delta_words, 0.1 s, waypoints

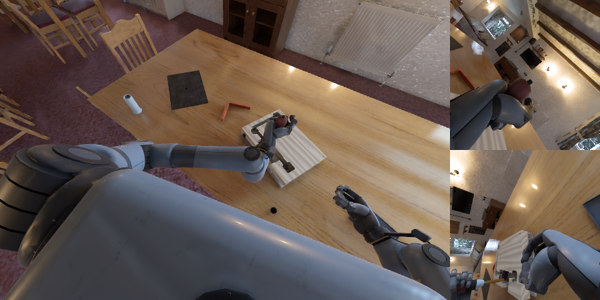R 377 527 123, -75 -1 66, 54 56 62, 0, tips 18 39 107, 24 50 109, 6 43 72, -13 41 64. L 239 421 326, 95 -3 30, 30 3 -95, 0, tips 39 -59 105, 24 -37 71, 6 -35 70, -12 -32 65. Base. Head 21 62. Camera 648, 0 88 47, 100 0 0

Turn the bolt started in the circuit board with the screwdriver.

R right 0t500500500i500500500m500500499r500500500 L right 2 up 1 near 11 tipnear 1 cw 9t499496498i499492485m502490487r501488490 B500500501
